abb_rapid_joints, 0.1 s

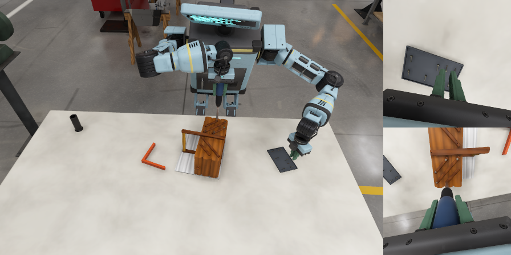R joints 127 17 -79 115 109 -97 100, 345 -18 1096, 0 0 -100, 0 -100 0, 34. L joints 82 61 -73 99 74 -82 151, 479 369 819, 0 0 -100, 91 41 0, 10. Torso joints 435. Base. Camera 1283 -98 1823, -70 -4 -71, -5 100 0
T_ROB_R: MoveAbsJ [127.5,17.2,-79.3,114.8,108.5,-97.4,100.1], vmax, fine, tool0;
T_ROB_R: g_MoveTo 34.0;
T_ROB_L: MoveAbsJ [82.3,60.7,-73.3,98.7,73.9,-81.7,151.3], vmax, fine, tool0;
T_ROB_L: g_MoveTo 10.2;
Set_torso [435.5];
Set_base [0.0,0.0,0.0];

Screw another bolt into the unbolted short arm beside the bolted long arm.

T_ROB_R: MoveAbsJ [127.4,17.2,-79.3,115.1,108.4,-97.3,100.3], vmax, fine, tool0;
T_ROB_R: g_MoveTo 0.6;
Set_base [0.0,-0.1,0.0];
